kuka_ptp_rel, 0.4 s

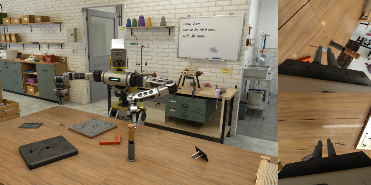R joints 74 78 -70 116 89 -95 27, 371 -350 142, 1 0 -100, -18 98 0, 17. L joints 92 77 -115 135 26 -86 18, 410 379 109, 58 47 -66, 51 42 75, 17. Torso joints 346. Base. Camera 1572 1087 666, -84 -49 -24, -50 86 0

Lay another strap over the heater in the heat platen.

L: PTP_REL {A1 -0.91, A2 -11.11, A3 3.30, A4 -3.74, A5 7.75, A6 -6.47, A7 20.13}
L: GRIP(0.2)
